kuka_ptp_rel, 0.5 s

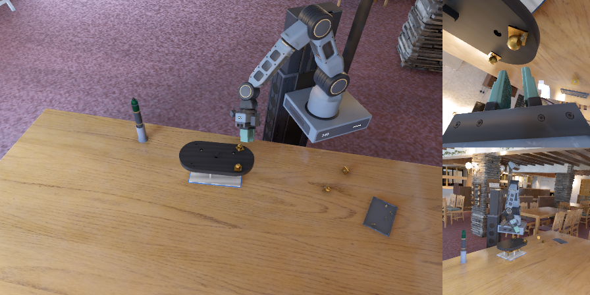R joints 90 22 120 60 40 19, 161 -428 167, 56 -22 -80, -26 87 -42, 21. Torso joints 480. Base. Camera 969 -854 1088, -63 25 -73, 35 94 1

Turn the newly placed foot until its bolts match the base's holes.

PTP_REL {A1 -3.33, A2 1.67, A3 -5.39, A4 -17.79, A5 3.62, A6 -15.83}
GRIP(24.0)
